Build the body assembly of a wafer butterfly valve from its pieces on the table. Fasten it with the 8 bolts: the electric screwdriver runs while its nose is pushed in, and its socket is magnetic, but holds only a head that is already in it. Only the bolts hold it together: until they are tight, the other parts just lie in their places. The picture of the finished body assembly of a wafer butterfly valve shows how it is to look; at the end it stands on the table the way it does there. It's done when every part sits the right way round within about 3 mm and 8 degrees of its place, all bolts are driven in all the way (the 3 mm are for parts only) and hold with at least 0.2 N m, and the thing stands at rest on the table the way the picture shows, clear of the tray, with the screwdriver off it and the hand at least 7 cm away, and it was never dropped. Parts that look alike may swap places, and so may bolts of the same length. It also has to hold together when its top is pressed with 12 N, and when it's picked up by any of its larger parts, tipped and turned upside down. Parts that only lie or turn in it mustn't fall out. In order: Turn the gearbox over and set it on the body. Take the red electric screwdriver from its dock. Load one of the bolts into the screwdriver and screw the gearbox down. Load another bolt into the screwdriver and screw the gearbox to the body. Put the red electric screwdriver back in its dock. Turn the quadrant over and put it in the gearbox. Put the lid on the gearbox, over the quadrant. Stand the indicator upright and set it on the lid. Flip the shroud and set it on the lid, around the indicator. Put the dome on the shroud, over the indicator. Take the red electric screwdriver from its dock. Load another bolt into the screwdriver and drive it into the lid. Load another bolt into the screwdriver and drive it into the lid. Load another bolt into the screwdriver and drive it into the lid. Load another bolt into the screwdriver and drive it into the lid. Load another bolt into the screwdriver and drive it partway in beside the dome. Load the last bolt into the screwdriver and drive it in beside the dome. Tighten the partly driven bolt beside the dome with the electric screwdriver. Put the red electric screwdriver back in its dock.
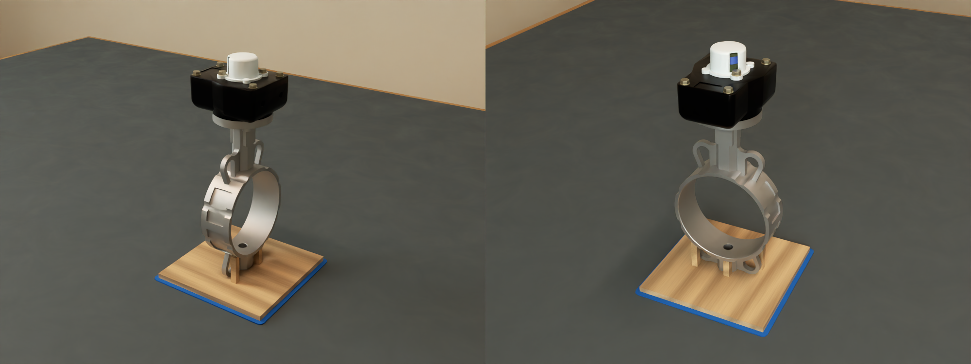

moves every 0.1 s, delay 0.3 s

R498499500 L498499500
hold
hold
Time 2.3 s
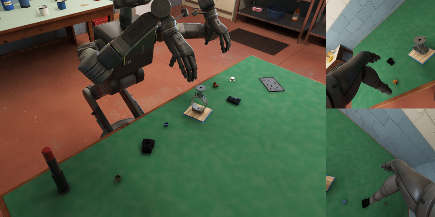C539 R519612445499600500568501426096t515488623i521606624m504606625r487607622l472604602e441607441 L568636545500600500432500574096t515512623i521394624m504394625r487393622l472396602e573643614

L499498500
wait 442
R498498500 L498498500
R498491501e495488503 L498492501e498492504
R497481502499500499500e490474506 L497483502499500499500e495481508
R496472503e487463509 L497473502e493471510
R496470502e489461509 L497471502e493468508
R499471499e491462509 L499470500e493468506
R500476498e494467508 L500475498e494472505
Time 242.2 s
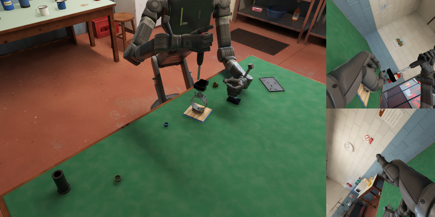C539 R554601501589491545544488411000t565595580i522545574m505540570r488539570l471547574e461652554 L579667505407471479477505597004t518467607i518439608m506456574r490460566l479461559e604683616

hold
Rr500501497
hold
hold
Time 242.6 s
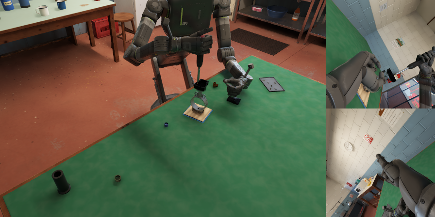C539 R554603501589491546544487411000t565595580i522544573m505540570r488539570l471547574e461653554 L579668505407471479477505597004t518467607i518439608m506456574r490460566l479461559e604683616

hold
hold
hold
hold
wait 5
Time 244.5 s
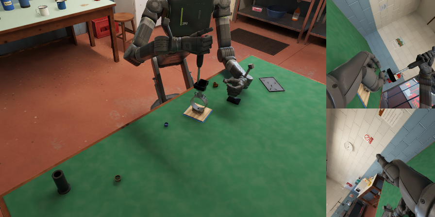C539 R554603501589491546544487411000t565595580i522544573m505540570r489539569l471547574e461653554 L579668505407471479477505597004t518467607i518439608m506456574r490460566l479461559e604683616

hold
hold
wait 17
R501499501
R500499500
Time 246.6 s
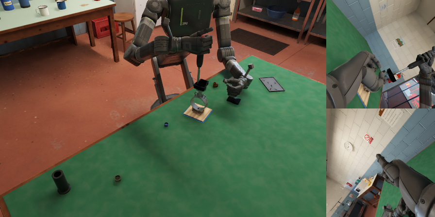C539 R554603501589491546544487411000t565595580i522544573m505540570r489539569l471547574e461653554 L579668505407471479477505597004t518467607i518439608m506456574r490460566l479461559e604683616

R500501500
R500503501
R501504501
R501503502
R501504502
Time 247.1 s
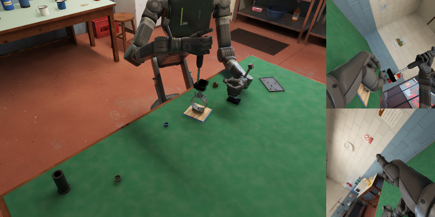C539 R554603501589491546544487411000t565595580i522544573m505540570r489539569l471547574e462653554 L579668505407471479477505597004t518467607i518439608m506456574r490460566l479461559e604683616

R501504502
R500504501
R500503501
R500502502
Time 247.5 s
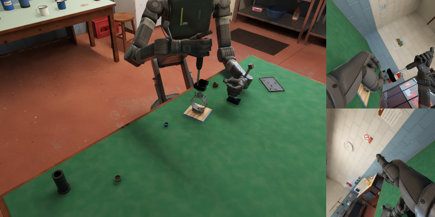C539 R554606501589491546544487411000t565595580i522544573m505540570r489539569l471547574e462655555 L579668505407471479477505597004t518467607i518439608m506456574r490460566l479461559e604683616

hold
R500500502
hold
R501500501
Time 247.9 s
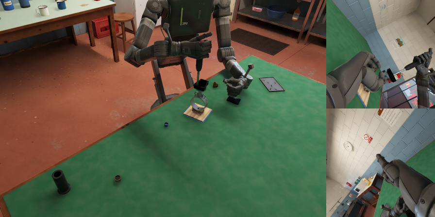C539 R553608500589491546544487411000t565595580i522544573m505540570r489539569l471547574e462656556 L579668505407471479477505597004t518467607i518439608m506456574r490460566l479461559e604683616

hold
hold
R501498503
hold
R500498502
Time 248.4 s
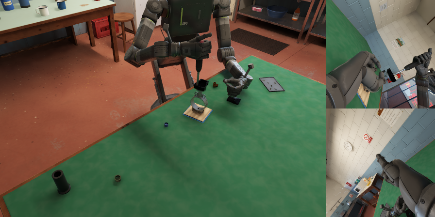C539 R553608500589491546544487411000t565595580i522544573m505540570r489539569l471547574e462656556 L579668505407471479477505597004t518467607i518439608m506456574r490460566l479461559e604683616

R499499500
R500499500
Rm500501496
hold
